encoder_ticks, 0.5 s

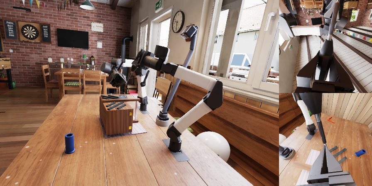R joints 28 11 77 70 30 96, 302 19 320, -25 85 -46, 88 40 27, 1. L joints 37 -38 112 5 59 -10, 254 50 435, 35 -92 16, 88 38 27, 34. Camera 474 923 483, -28 -93 -24, -96 27 7
2364,2175,2929,2847,2385,3145,1,2473,1617,3328,2103,2716,1930,34

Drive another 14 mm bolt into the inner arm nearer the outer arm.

2365,2175,2929,2849,2377,3144,1,2472,1614,3334,2098,2715,1934,23
